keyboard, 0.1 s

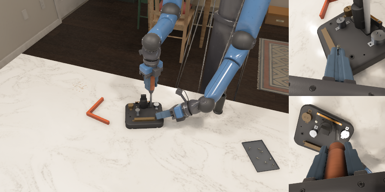R 28 742 883, 1 100 -1, 79 0 62, 32. L 66 857 799, -87 47 14, 38 48 79, 2. Base. Camera 1674, 0 68 74, 100 0 0

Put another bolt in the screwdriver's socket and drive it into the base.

R> x32 L> f2 w1 x1
